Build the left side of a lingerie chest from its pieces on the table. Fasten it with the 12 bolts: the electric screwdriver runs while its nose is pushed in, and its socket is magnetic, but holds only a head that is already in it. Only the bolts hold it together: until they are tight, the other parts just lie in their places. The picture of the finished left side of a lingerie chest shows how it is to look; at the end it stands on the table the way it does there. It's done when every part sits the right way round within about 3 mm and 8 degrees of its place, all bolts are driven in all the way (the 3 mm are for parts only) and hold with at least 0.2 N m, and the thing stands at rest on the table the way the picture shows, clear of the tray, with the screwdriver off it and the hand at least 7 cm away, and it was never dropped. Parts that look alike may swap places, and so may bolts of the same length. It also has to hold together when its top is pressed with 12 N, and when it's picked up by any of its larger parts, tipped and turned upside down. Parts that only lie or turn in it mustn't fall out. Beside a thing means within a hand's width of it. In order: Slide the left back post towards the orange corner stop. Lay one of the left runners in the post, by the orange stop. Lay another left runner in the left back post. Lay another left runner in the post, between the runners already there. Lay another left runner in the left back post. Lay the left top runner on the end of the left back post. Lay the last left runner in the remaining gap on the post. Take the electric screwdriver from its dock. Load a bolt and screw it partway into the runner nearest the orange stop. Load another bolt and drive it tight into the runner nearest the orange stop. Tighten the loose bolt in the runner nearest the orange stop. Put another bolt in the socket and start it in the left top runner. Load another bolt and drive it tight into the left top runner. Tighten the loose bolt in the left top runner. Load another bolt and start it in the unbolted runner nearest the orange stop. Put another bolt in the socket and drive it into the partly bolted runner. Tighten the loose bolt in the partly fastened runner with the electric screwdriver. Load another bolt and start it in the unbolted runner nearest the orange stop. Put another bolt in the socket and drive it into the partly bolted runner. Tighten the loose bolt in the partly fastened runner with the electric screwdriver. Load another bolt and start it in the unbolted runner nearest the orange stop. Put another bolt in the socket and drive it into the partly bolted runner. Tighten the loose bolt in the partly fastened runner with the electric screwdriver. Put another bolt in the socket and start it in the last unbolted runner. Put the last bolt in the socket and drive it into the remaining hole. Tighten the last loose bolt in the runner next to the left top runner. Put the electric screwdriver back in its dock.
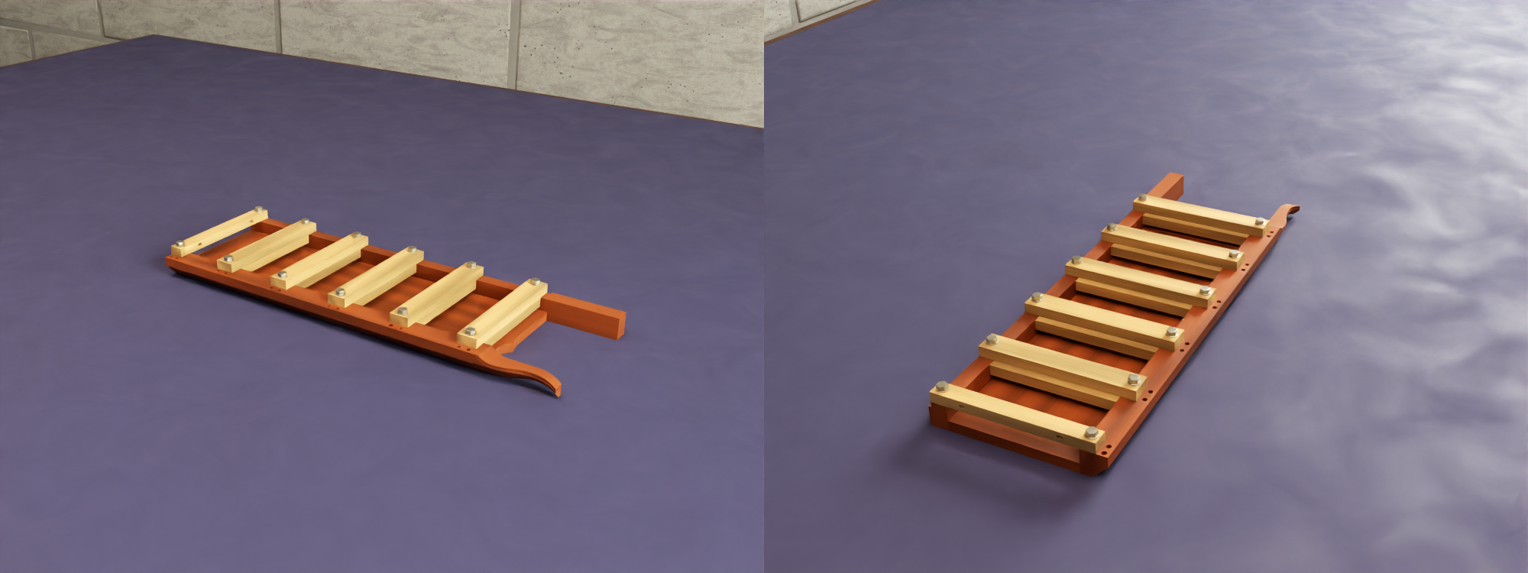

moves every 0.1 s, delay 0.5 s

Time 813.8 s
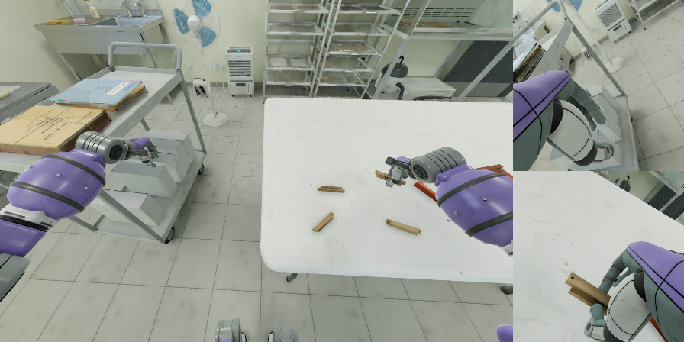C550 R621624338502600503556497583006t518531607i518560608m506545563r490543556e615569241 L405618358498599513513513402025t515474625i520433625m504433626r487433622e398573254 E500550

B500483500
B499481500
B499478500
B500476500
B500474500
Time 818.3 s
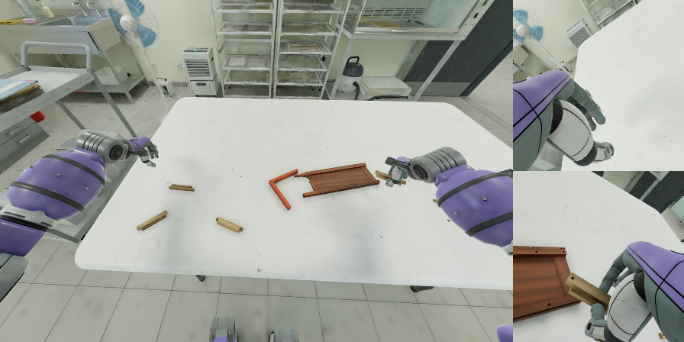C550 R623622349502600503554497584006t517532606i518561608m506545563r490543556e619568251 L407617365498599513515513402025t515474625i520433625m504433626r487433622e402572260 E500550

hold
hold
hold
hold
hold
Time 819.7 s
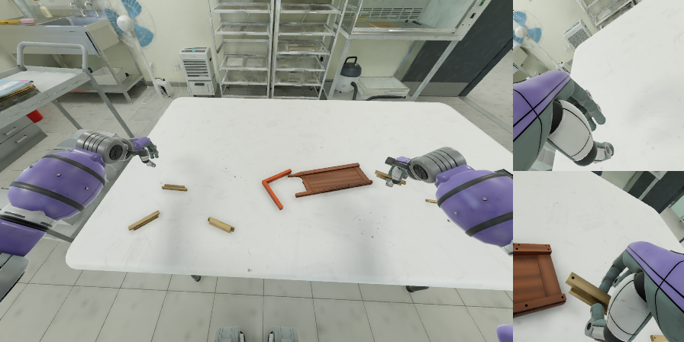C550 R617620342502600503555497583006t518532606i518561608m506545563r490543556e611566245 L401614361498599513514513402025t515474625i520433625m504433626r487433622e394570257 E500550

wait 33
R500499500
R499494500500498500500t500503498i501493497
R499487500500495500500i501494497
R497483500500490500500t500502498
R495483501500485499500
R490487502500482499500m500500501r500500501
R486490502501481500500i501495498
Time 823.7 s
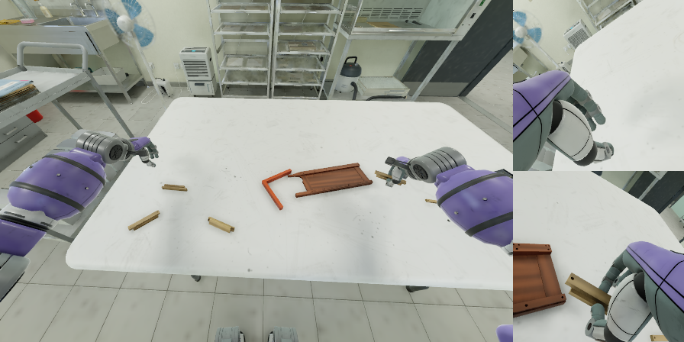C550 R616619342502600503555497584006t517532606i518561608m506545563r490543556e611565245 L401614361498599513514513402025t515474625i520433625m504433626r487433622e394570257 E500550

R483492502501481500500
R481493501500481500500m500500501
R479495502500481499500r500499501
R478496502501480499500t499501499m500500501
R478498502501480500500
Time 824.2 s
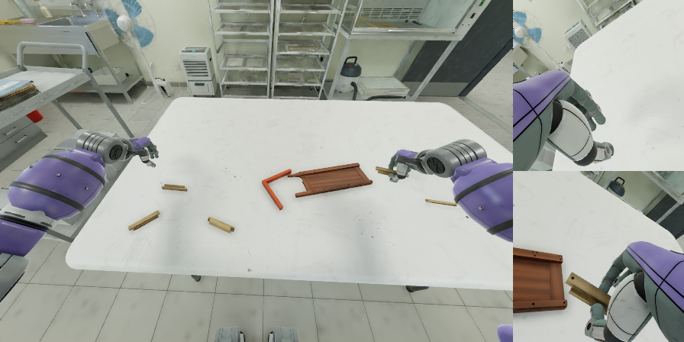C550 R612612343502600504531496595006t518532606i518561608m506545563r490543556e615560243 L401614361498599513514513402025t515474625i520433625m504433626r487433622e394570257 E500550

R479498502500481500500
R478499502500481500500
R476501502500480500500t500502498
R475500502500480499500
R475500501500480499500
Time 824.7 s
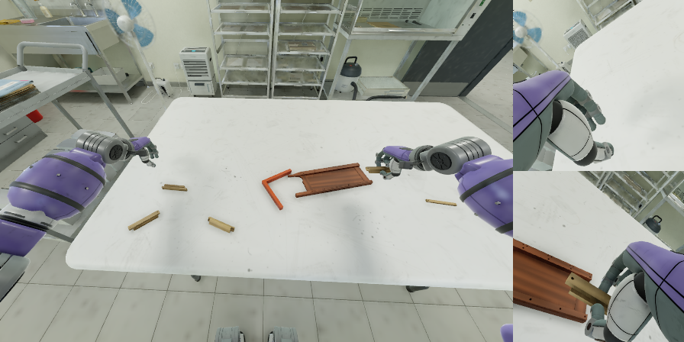C550 R603610344503600505500495600006t517532607i518561608m506545564r490542557e616558243 L401614361498599513514513402025t515474625i520433625m504433626r487433622e394570257 E500550

R475500502500481500500
R475502503501481500500
R474503503501481499500
R474503503500480499500
R475504502500480500500
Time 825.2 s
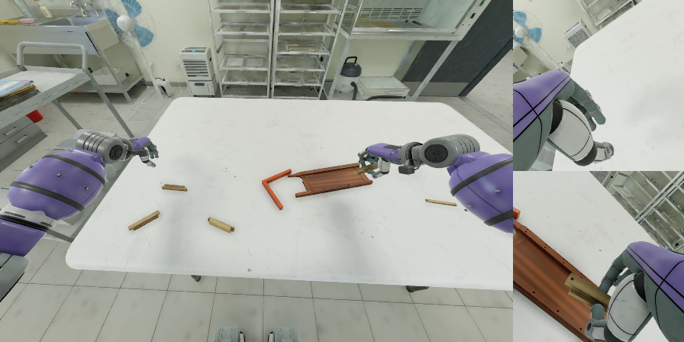C550 R589609345502600506462495592006t517531606i518561608m506545565r490542557e614559247 L401614361498599513514513402025t515474625i520433625m504433626r487433622e394570257 E500550

R475505502500480500500
R476505503500481499500
R476505504500481499500
R476506503500480499500
R477506502501480500500
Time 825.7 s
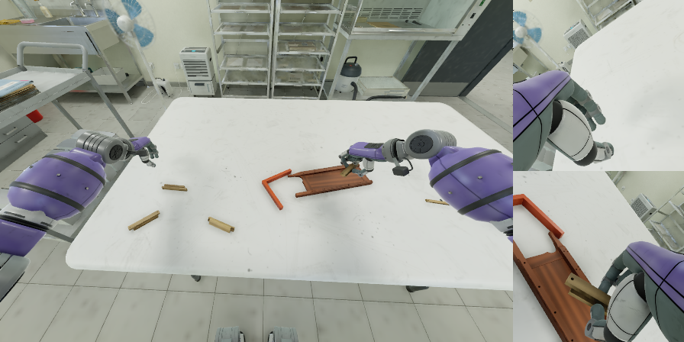C550 R576611346500600507433495574006t518531606i518561608m506545565r490542557e609563254 L401614361498599513514513402025t515474625i520433625m504433626r487433622e394570257 E500550

R477507501501480500500
R477508501500481499500
R478509502500481499500
R480510502500481499500
R483511502500481499500
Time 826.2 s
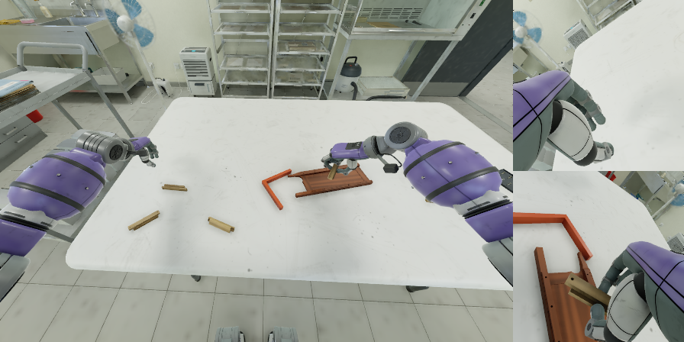C550 R565613347500600507413496549006t518531606i518561608m506545565r490542557e603566262 L401614361498599513514513402025t515474625i520433625m504433626r487433622e394570257 E500550

R483512501500480499500
R485513501501481499500
R487514501501483499500
R492514501500485499500
R495513501500487499500
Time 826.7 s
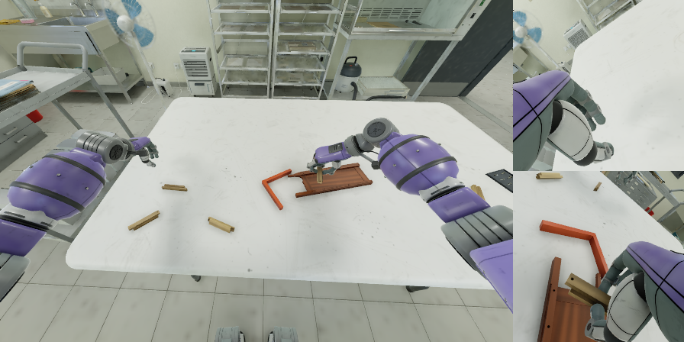C550 R554618348498600507401497517006t518531606i518561608m506545565r490542557e594567271 L401614361498599513514513402025t515474625i520433625m504433626r487433622e394570257 E500550

R498514501
R499514500500497500500
R500510499
R500504500
hold
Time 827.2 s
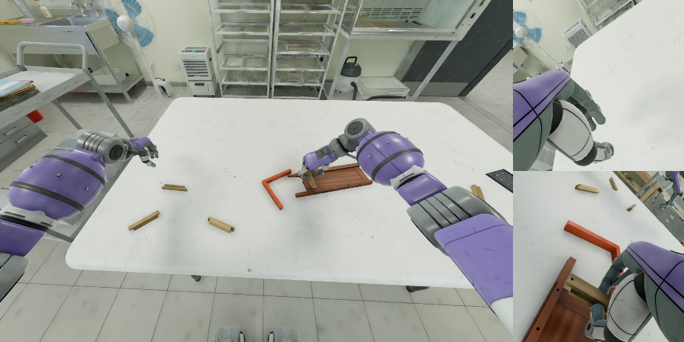C550 R547625348497600507401498484006t518531606i518561608m506545565r490542557e581567282 L401614361498599513514513402025t515474625i520433625m504433626r487433622e394570257 E500550

hold
hold
hold
hold
hold
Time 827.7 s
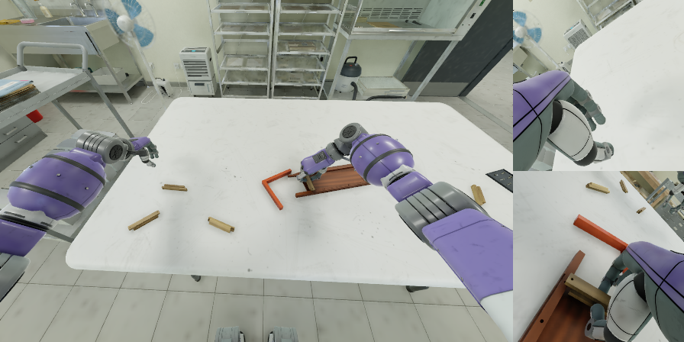C550 R547630348497600507402498481006t518531606i518561608m506545565r490542557e578567283 L401614361498599513514513402025t515474625i520433625m504433626r487433622e394570257 E500550

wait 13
R500500500500500499500
R500500499500501498500
R500501498501501497500
R500504498
R500505499
R501504499
R501502498499500500500
R501502498496500500500
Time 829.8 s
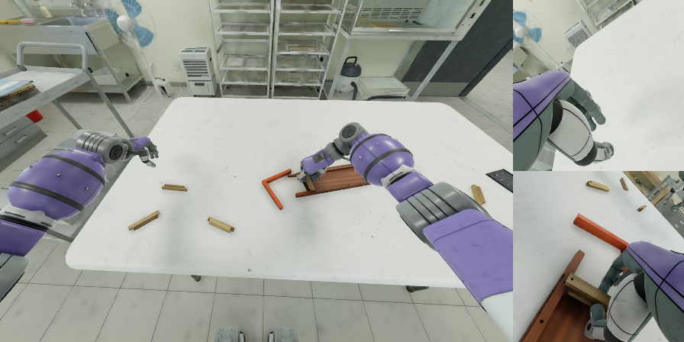C550 R547630348499600508402501482006t518531606i518561608m506545565r490542557e579568282 L401614361498599513514513402025t515474625i520433625m504433626r487433622e394570257 E500550

R500502499493500499500
R500503500492500498500
R500502500493500498500
R500502500
R500501501498500499500t500501499
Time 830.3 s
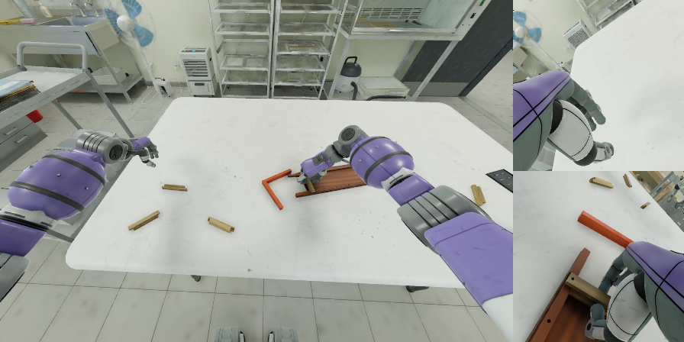C550 R548632347500600506402501482006t518531606i518561608m506545565r490542557e579568282 L401614361498599513514513402025t515474625i520433625m504433626r487433622e394570257 E500550

hold
R500501500t500503499
hold
hold
Ri501495498
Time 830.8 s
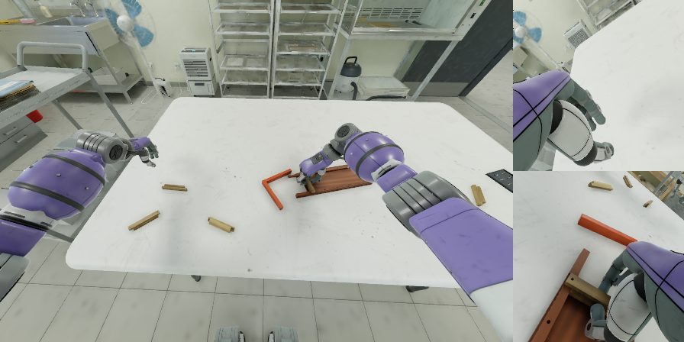C550 R548635348502600496401501483006t518532606i518560608m506545565r490542557e572567288 L401617364498599513513513402025t515474625i520433625m504433626r487433622e393572259 E500550

hold
hold
hold
hold
hold
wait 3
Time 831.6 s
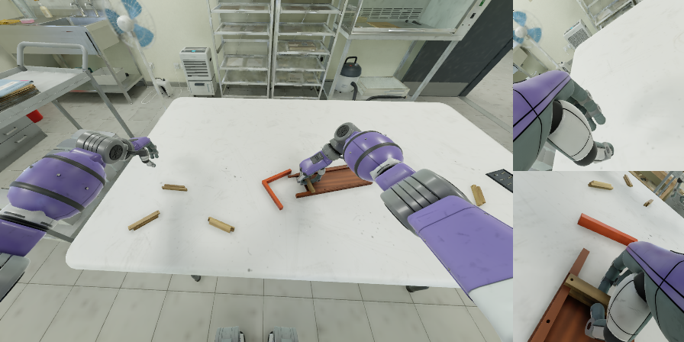C550 R548633347502600496402502482005t518532606i518560608m506545565r490542557e572565288 L401614361498599513514513402025t515474625i520433625m504433626r487433622e394570257 E500550

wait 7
Ri500496498m500500501
Rt500501499i500498499
R500500500t500499500i500501500m500500499
Rm500500499
R499500500t500498500i500502500
R499499500t500497500i500505500m500499503r500499503
Rt500498500i499504500m500499506r500499505
Rm500499507r500499506
Rm500500506r500499505
Rm500500504
Rr500500502
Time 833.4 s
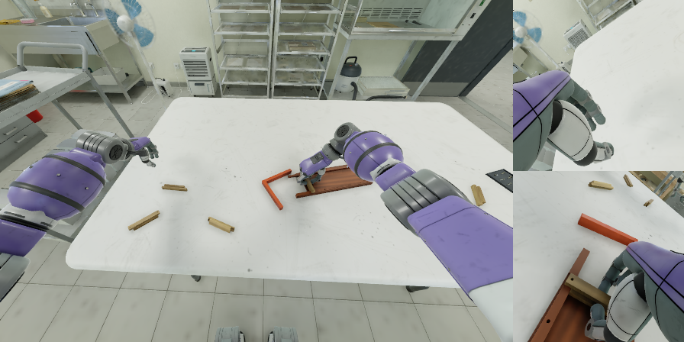C550 R548632347502600496402502482007t518531606i518561608m506545564r490542558e572565287 L401614361498599513514513402025t515474625i520433625m504433626r487433622e394570257 E500550

hold
Rm500500501r500500501
hold
hold
hold
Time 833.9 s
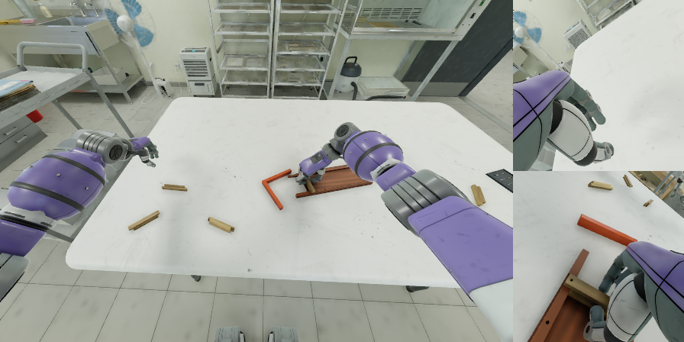C550 R548632347502600496402502482010t518529606i517565608m506543573r490540565e572565287 L401614361498599513514513402025t515474625i520433625m504433626r487433622e394570257 E500550

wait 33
Lt500505501i500494502m501504497r500501499
Lt499517502i498481502m501517484r501513491
Lt500530500i496469500m502521467r502524474
Lt500532498i495470497m502517458r503525455
Lt500524497i496480496m501507469r502512458
Li498491497m500500483
Lm500500492r500500491
Lr500501495
hold
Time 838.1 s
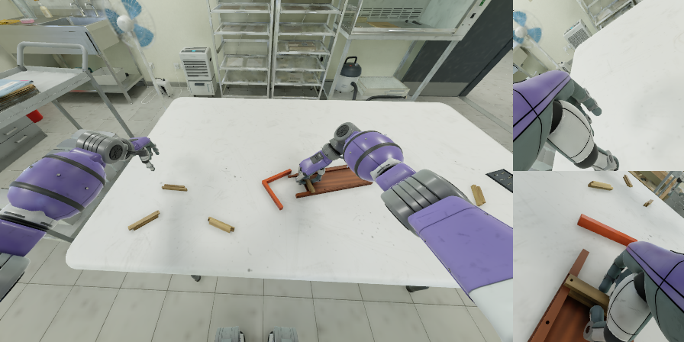C550 R548632347502600496402502482010t518529606i517565608m507543574r490540566e572565287 L401614361498599513514513402056t515500626i517403626m506455593r489457596e394570257 E500550

Lr500500497
hold
hold
hold
hold
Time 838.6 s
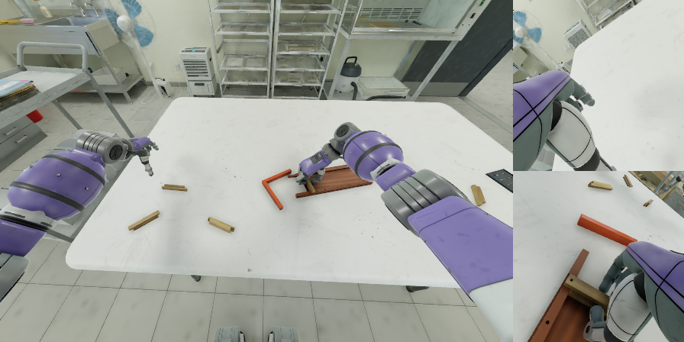C550 R548632347502600496402502482010t518529606i517565608m507543574r490540566e572565287 L401614361498599513514513402072t515512623i515394624m506456574r490460567e394570257 E500550

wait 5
L501501499t500490502i500510502
R501498500 L504503495499501500500t500485502i500516502
R501494501 L507506490499503500500t501484499i500517497
R501490501 L510506486498504500500t500488494i500512492
R501487501 L512506482498505500500t500489487i500511484
R501485500 L514506479497507500500t501490485i501510486
R500485500 L515507478497508500500t501491488i501510491
R499490500 L514508478496508499500t502489493i502510497
L512510480497507499500t501490497i501506499
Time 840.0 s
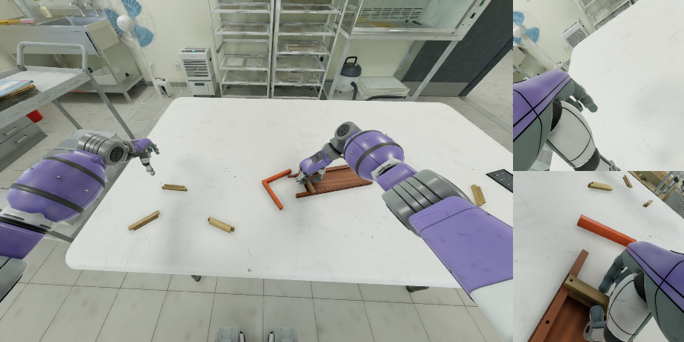C550 R548631347502600496402502482010t518529606i517565608m507543574r490540566e573564287 L403616358498599512511512401047t515496624i515412624m506456574r490460566e393570254 E500550

L510512483497507500500t501495499i501505500
L509514487497506500500t500499500i500503500
L506515492497505500500i500503500
L503515496498504500500t500499500
L501513499t500496500
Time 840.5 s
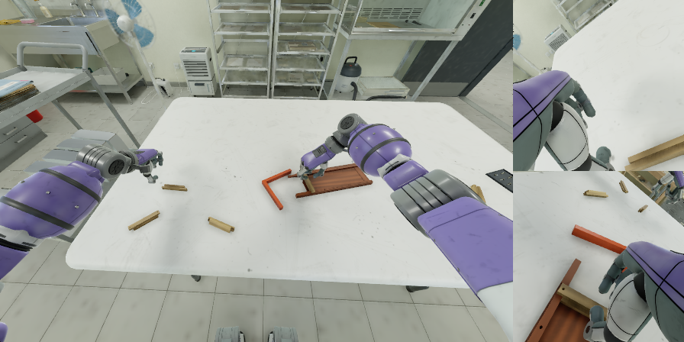C550 R548625347502600496402502482010t518529606i517565608m507543574r490540566e576563287 L410619348499600507499507400023t517480607i517428608m506456574r490460566e389569247 E500550

L501511500t500498499i501503499
Lt500496498i501505498m500500497r500499498
L500502500t500493498i501508497r500500497
Lt500499501i499498501m500500501r500500501
Lm500500502r500500502
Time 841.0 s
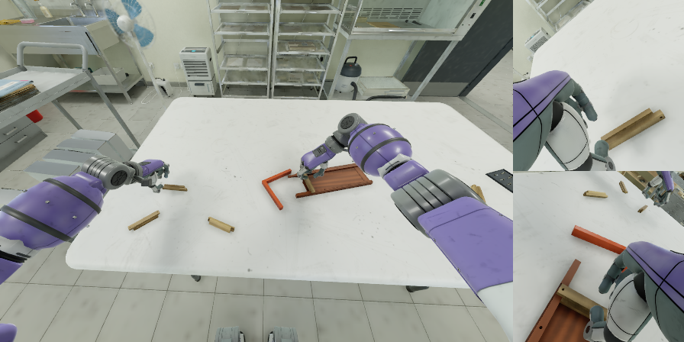C550 R548625347502600496402502482010t518529606i517565608m507543574r490540566e576563287 L413626342499600503490503401017t517477607i517433608m506456574r490460566e389570246 E500550

Lr500500502
Lm500500501
hold
hold
hold
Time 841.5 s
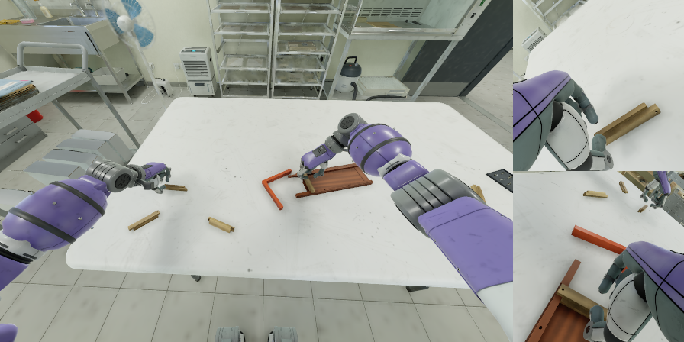C550 R548625347502600496402502482010t518529606i517565608m507543574r490540566e576563287 L413629342499600503490503401009t517471606i518437607m506457573r490460565e390571246 E500550

L500505499501500499500
L500509498
L500511497
L500509498
L501507499
L501504500
L501503500
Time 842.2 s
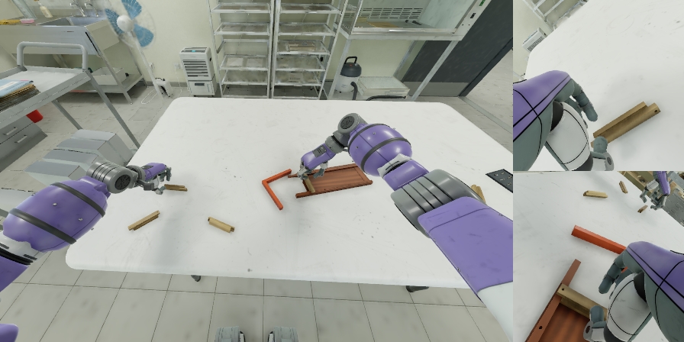C550 R548625347502600496402502482010t518529606i517565608m507543574r490540566e576563287 L413631342500600504490504401013t517473607i517433608m506457574r490460566e390571245 E500550

hold
hold
hold
hold
Lt501496500i501504500
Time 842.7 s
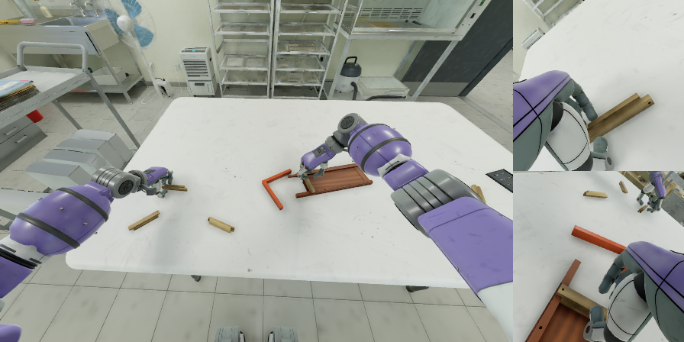C550 R548625347502600496402502482010t518529606i517565608m507543574r490540566e576563287 L413634342500600504490504401013t517473607i517433608m506457574r490460566e391573245 E500550

Lt501495500i501505500
Lt500495500i500505500
Li500505500
Li501505500
Lt500499500i501505500
Lt500498500i500506500
Lt500500499i500501499
Lt500499498i500502498m500500499r500500499
